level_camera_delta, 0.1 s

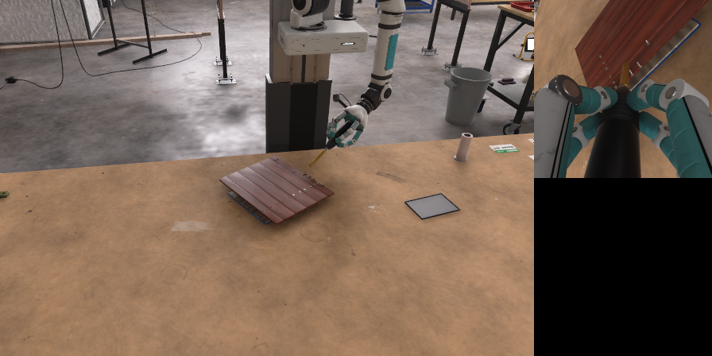R 240 722 1311, -67 51 -55, 52 84 14, 26, tips 0 -22 145, 18 -6 144, 11 16 144, -13 18 145, -23 -7 145. Base. Camera 864, 0 56 83, 100 0 0

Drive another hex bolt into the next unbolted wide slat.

R511512513521481529485t498523486i479503488m482481483r517474479l534507476 B500500500
